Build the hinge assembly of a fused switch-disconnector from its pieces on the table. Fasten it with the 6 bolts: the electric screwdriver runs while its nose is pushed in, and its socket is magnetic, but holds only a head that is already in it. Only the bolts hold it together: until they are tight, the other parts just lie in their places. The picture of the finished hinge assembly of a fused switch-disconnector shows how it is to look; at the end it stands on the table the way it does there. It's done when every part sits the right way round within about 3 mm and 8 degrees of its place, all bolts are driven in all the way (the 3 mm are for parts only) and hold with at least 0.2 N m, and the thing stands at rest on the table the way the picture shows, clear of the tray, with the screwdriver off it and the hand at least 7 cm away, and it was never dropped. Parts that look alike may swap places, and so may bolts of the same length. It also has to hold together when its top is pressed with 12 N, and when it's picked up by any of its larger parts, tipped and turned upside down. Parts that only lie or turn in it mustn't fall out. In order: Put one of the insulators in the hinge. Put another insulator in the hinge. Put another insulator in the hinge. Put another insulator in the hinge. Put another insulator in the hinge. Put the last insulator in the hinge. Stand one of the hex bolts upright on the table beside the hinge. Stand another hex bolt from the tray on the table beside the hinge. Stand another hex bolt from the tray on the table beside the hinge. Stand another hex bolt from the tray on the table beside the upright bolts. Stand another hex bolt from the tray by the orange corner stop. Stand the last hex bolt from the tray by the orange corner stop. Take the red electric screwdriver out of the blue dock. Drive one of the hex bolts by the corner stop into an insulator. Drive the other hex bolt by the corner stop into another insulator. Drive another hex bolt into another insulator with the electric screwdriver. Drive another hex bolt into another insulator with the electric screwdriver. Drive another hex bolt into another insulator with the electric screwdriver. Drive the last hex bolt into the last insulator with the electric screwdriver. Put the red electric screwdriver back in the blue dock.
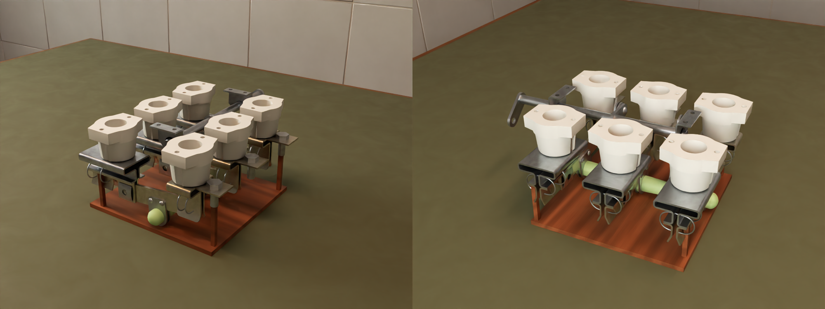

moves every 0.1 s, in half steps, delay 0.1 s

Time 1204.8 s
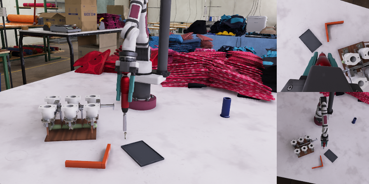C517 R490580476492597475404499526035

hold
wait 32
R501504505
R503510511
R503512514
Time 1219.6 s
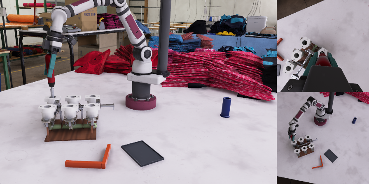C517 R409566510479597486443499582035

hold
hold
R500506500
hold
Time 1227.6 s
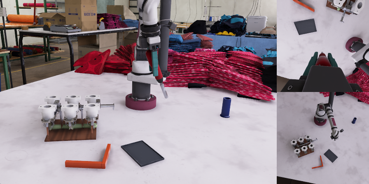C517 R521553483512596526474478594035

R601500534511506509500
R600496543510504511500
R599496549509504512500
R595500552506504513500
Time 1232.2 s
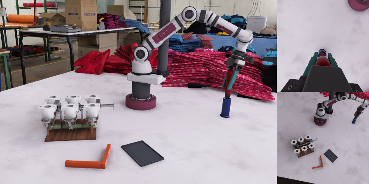C517 R612586549475597495478499598035

R500510500
R499510502
R501510503
R500508500
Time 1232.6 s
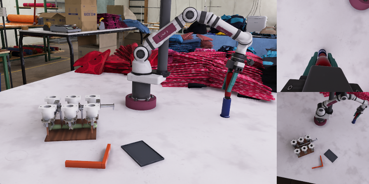C517 R612589549475597495478499598035

R500502500
hold
R500502500
hold
R500504500500500500528
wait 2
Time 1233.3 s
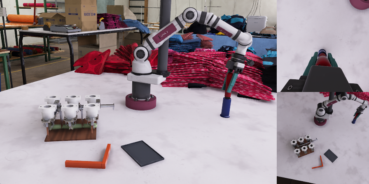C517 R612589549475597495478499598035

hold
hold
hold
R500496500
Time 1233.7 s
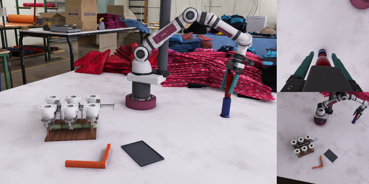C517 R612590549475597495478499598063

R506478501
R512456503500500500504
R520432502
R521416503500500500507
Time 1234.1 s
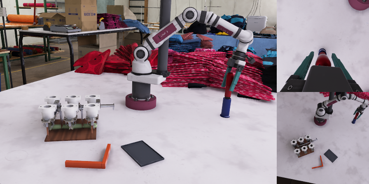C517 R613585550476597495478499598063

R520414505
R519424507
R516442505
R510462503
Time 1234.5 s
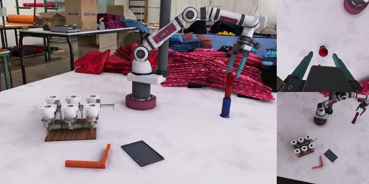C517 R618567551476597495478499598070

R505482503
hold
hold
hold
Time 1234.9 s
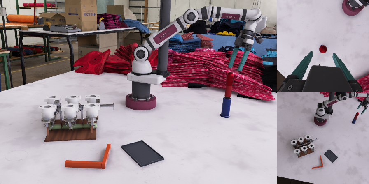C517 R619562551476597495478499598070

hold
hold
hold
hold
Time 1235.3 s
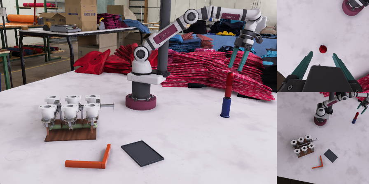C517 R619562551475597495478499598070

hold
hold
hold
hold
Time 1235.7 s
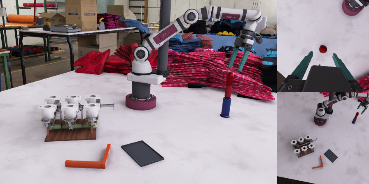C517 R619562551475597495478499598070

done
